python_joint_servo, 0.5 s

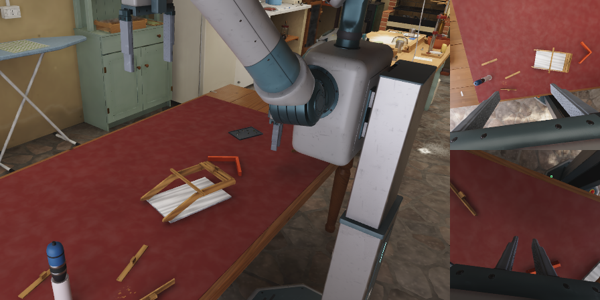R joints 89 63 -124 140 -119 69 -107, 356 -304 863, 0 0 -100, -19 98 0, 35. L joints -11 134 32 113 136 -86 38, 438 347 1322, 0 0 -100, 0 -100 0, 128. Torso joints 766. Camera -262 1065 1594, 48 -75 -46, -82 -56 6
right.servo_j([1.550, 1.092, -2.165, 2.450, -2.073, 1.198, -1.875])
right.gripper.move(0.035)
left.servo_j([-0.185, 2.338, 0.554, 1.966, 2.367, -1.505, 0.664])
left.gripper.move(0.128)
torso.move(0.766)

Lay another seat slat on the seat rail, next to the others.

right.servo_j([1.436, 1.509, -2.114, 2.371, -2.108, 1.124, -1.876])
right.gripper.move(0.040)
left.servo_j([-0.192, 2.335, 0.549, 1.978, 2.357, -1.491, 0.669])
torso.move(0.773)
